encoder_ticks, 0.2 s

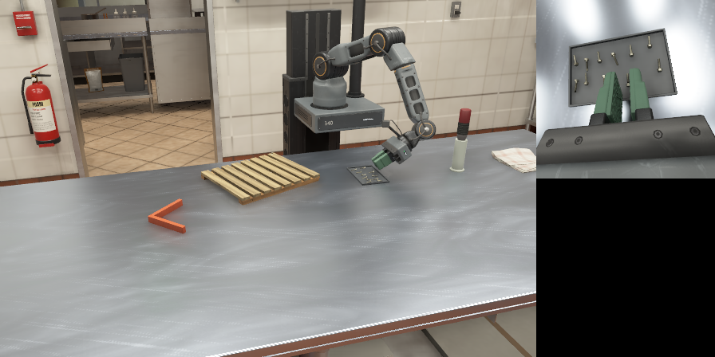R joints -20 61 90 -55 72 -28, 506 10 39, -4 -84 -54, -100 5 0, 13. Torso joints 496. Base. Camera 1879 -716 638, -89 22 -40, 25 97 -2
1818,2747,3068,1425,2871,1730,13,496,0,0,2048

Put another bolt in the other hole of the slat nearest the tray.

1837,2750,3076,1411,2860,1737,13,496,0,0,2048
